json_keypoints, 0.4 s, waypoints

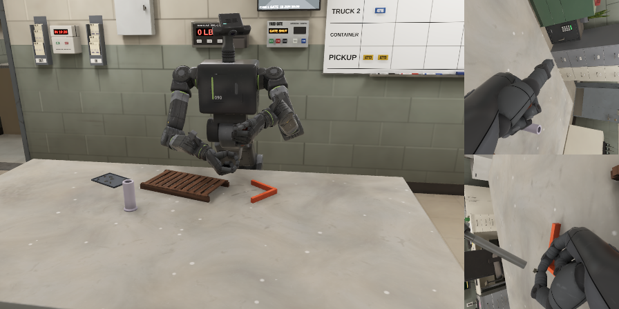R 565 137 122, -10 99 10, 73 14 -67, 0, tips 18 39 106, 19 51 108, 7 45 63, -10 42 56, -22 42 51. L 711 108 294, 23 -97 12, -80 -11 59, 0, tips 68 -94 80, 22 -43 74, 5 -37 69, -11 -36 67, -29 -45 74. Base. Camera 1980 340 618, -94 -16 -31, -16 99 -1
{"right": {"points": [576.7, 17.9, 110.4, 557.2, 135.2, 129.1, 571.8, 138.1, 115.8], "thumb": [18.3, 38.9, 105.9], "index": [19.4, 51.4, 107.8], "middle": [6.8, 45.3, 62.9], "ring": [-10.5, 42.5, 56.1], "little": [-21.9, 41.6, 51.1]}, "left": {"points": [684.1, 223.9, 279.6, 703.1, 106.8, 300.2, 719.1, 109.0, 288.4], "thumb": [68.3, -93.6, 79.9], "index": [21.6, -43.1, 74.2], "middle": [4.5, -37.4, 68.7], "ring": [-11.2, -35.9, 67.3], "little": [-28.9, -45.5, 73.7]}, "base": [0.0, 0.0, 0.000]}

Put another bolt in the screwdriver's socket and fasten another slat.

{"right": {"points": [575.5, 19.0, 111.1, 557.7, 136.6, 130.0, 572.5, 139.3, 116.8], "thumb": [18.6, 43.5, 102.9], "index": [19.9, 48.5, 106.5], "middle": [6.8, 45.4, 62.8], "ring": [-10.7, 42.7, 55.9], "little": [-21.5, 41.5, 51.1]}, "left": {"points": [684.1, 224.0, 280.9, 703.0, 106.9, 301.2, 719.0, 109.1, 289.3], "thumb": [64.8, -95.3, 80.1], "index": [21.8, -43.8, 69.9], "middle": [4.6, -39.3, 64.2], "ring": [-11.2, -37.3, 64.0], "little": [-29.0, -46.2, 73.3]}, "base": [0.0, 0.2, 0.000]}
